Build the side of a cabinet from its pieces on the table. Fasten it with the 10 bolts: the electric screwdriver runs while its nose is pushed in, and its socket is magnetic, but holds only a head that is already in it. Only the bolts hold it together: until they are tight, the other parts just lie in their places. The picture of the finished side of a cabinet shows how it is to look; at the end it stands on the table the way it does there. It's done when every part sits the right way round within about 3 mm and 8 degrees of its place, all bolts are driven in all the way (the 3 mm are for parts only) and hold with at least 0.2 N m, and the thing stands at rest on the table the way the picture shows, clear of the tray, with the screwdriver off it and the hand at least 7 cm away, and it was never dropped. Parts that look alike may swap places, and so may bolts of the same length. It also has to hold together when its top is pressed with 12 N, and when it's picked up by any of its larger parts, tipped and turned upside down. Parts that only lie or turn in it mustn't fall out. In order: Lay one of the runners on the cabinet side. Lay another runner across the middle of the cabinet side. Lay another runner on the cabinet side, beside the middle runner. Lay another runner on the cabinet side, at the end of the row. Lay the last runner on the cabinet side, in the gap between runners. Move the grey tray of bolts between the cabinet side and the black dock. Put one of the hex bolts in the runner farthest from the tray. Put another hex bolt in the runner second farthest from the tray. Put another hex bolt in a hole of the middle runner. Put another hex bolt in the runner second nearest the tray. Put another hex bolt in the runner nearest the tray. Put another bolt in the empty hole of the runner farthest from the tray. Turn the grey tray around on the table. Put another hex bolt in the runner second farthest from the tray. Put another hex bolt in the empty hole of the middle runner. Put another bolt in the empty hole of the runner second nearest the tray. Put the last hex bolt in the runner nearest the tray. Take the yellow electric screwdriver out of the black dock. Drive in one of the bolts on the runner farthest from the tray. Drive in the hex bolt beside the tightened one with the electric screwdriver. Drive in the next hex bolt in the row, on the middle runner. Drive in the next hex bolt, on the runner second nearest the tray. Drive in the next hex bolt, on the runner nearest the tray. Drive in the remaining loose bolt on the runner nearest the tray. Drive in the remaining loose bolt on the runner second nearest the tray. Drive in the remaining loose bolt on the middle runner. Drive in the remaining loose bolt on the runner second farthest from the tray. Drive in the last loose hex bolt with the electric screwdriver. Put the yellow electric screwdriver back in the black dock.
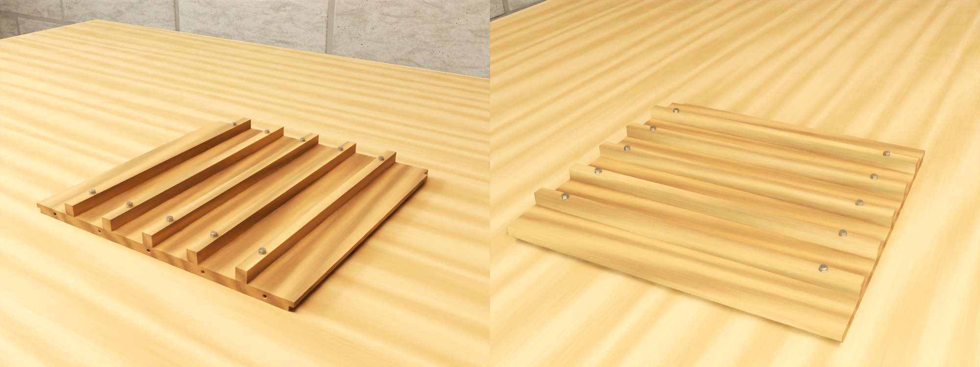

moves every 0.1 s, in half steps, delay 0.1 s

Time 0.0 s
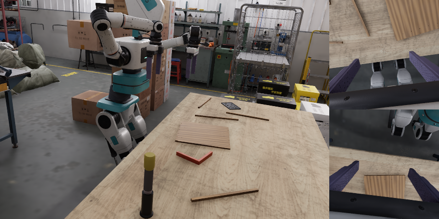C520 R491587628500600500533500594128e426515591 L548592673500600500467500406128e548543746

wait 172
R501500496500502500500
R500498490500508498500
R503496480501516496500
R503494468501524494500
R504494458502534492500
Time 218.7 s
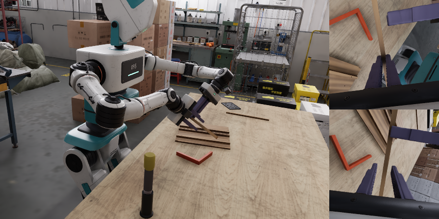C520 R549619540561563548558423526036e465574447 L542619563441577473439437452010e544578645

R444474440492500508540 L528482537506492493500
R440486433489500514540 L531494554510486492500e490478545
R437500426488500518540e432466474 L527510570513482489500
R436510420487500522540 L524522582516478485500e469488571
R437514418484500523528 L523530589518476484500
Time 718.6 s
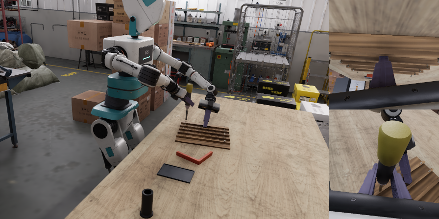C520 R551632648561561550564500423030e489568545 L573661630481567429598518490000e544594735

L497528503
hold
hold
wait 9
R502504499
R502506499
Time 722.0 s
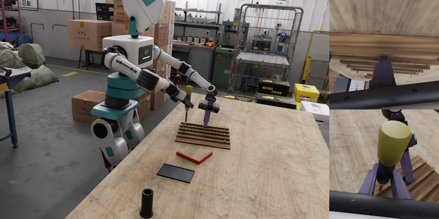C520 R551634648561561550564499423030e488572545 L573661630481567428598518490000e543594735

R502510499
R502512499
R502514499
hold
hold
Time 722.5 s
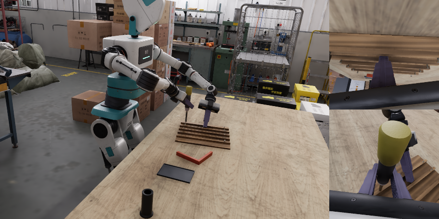C520 R551635648561561550564499423030e488573545 L573661630481567428598518490000e543594735

hold
hold
hold
Re477562495
R503512497
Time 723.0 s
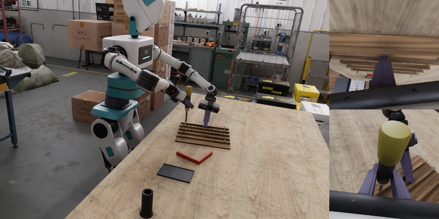C520 R551635648561561550564499423030e488573545 L573661630481567428598518490000e543594735

R503514497
hold
R502514499
hold
L497530503
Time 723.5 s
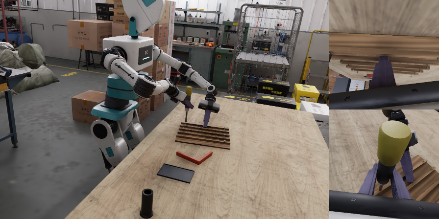C520 R551636648561561550564499423030e485580544 L573661630481567428598518490000e544595735

hold
hold
hold
hold
Re479548501
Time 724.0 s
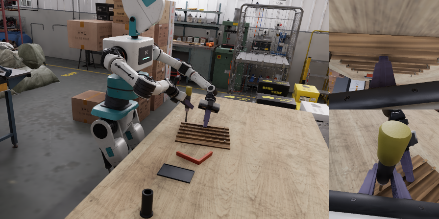C520 R551636648561561550564499423030e485580544 L573661630481567428598518490000e544595735

R502514499
hold
hold
R502514499
hold
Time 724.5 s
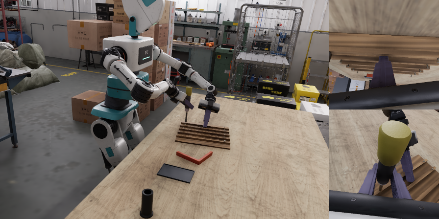C520 R551636648561561550564499423030e483586544 L573661630481567428598518490000e544595735

R502514499
hold
R502514499
hold
hold
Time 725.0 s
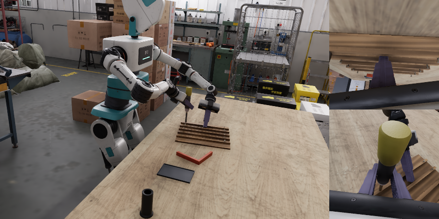C520 R551636648561561550564499423030e483586544 L573661630481567428598518490000e544595735

R502514499
hold
R502514499
hold
hold
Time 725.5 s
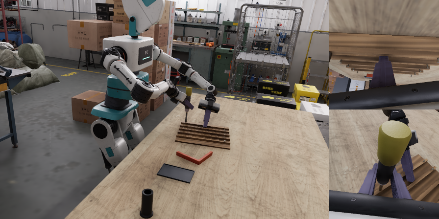C520 R551636648561561550564499423030e483586544 L573661630481567428598518490000e544595735

R502514499
hold
R502514499
hold
hold
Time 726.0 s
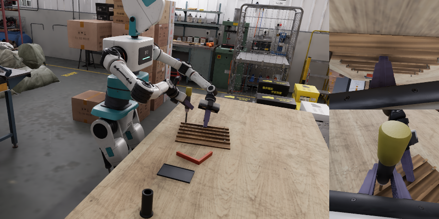C520 R551637648561561550564499423030e483586544 L573661630481567428598518490000e544595735

hold
hold
Re429636531
hold
R501516494
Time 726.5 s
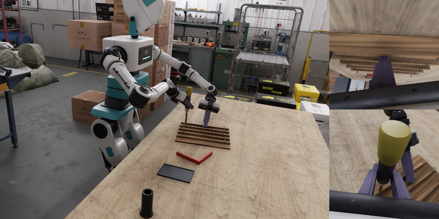C520 R551636649561562550565498424030e480593546 L573661630481567428598518490000e543595735

R501516494
hold
hold
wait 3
Re492516506
R500516498
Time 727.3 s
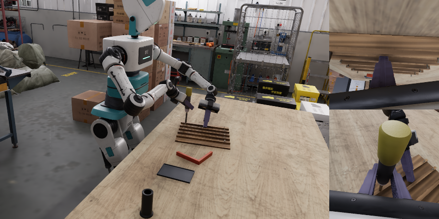C520 R551637648561561551564500423030e474603548 L573661630481567428598518490000e543594735

hold
hold
hold
hold
hold
hold
hold
hold
hold
hold
hold
R500518498
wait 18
R500514498
R500508498
R500500498
R500494498
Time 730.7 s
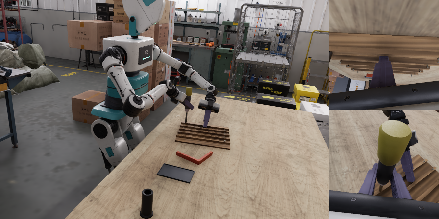C520 R551636648561561550564499423030e473605549 L573661630481567428598518490000e543595735

R501488496
R499480494
R494474482
R489480467
R487486460
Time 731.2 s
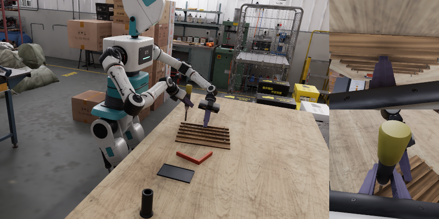C520 R550632645561562550564500423030e474602547 L573661630480567428598518490000e543595735

R486492462
R490496473e479482477
R495498487
hold
hold
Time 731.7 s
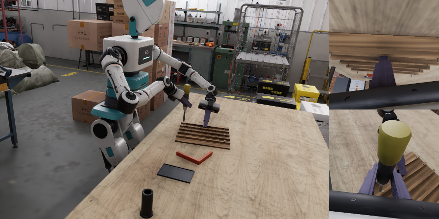C520 R546630638561561550564500423030e467598540 L573661630481567428598518490000e543595735

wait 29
R507500496
R514500493
R514500491
R512502491
R510506492
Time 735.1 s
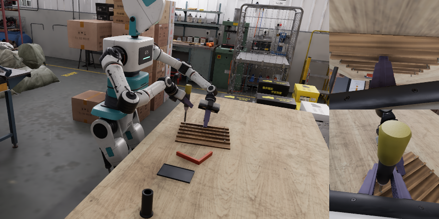C520 R548630637561561550564500423030e468597540 L573661630481567428598518490000e543595735

R505510497
R500512500
R500510500
R502508499
hold
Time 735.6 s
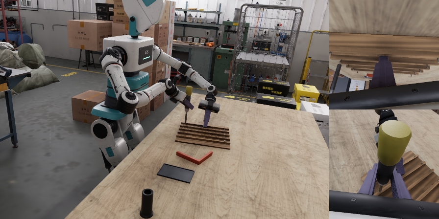C520 R549632637561561550564500423030e467598540 L573661630481567428598518490000e543595735

hold
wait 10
R500500498
R501498496
R501498496
hold
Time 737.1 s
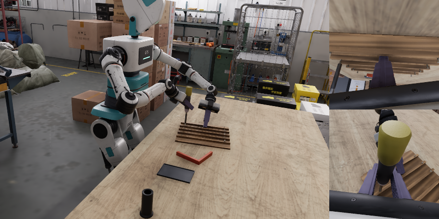C520 R549633636561561550564500423030e467598540 L574661630481567428598518490000e543595735

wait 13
R500502500
R500504500
R502506500
R502506499
R500506498
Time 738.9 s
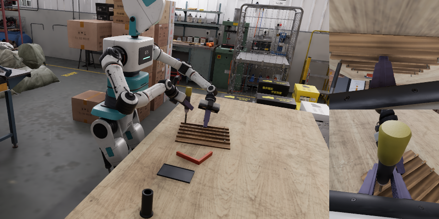C520 R549633636561561550564500423030e466598540 L574661630481567428598518490000e543595735

hold
R502504499
hold
R502502499
R502504499
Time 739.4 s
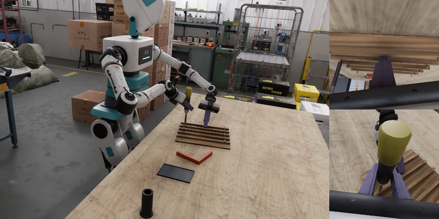C520 R549634636561561550564500423030e466599540 L574661630481567428598518490000e543595735

R502506499
hold
hold
hold
R502506499
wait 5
R502508499
R502510499
R502512499
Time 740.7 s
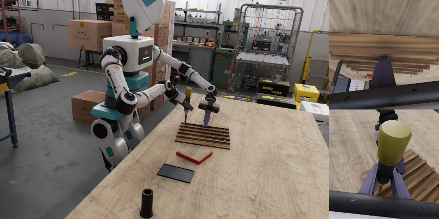C520 R549634636561561550564500423030e466599540 L574661630481567428598518490000e543595735

R502514499
hold
hold
hold
hold
